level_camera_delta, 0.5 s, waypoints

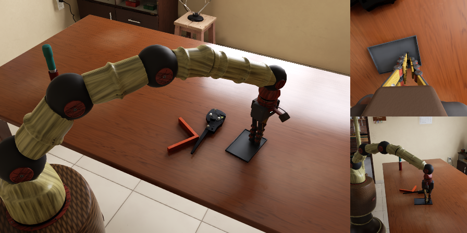R 305 878 910, -3 100 3, 76 0 65, 8. Base. Camera 901, 0 65 76, 100 0 0

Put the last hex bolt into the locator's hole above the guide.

R498464502501505501498
